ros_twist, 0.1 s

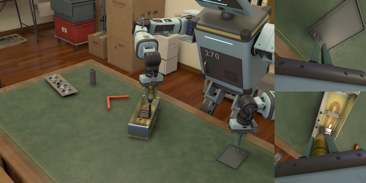R 545 -120 151, 2 3 -100, 89 -46 0, 32. L 417 331 42, 0 0 -100, 73 -69 1, 8. Base. Camera 1550 775 918, -62 -62 -48, -71 70 2

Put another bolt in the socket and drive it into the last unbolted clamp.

right_twist: {linear: {x: 0.017, y: 0.012, z: 0.005}, angular: {x: 0.00, y: 0.00, z: 0.00}}
right_gripper: {position: 0.000}
left_twist: {linear: {x: 0.000, y: 0.000, z: 0.000}, angular: {x: 0.00, y: 0.00, z: 0.00}}
left_gripper: {position: 0.009}
cmd_vel: {linear: {x: 0.000, y: 0.000}, angular: {z: 0.00}}
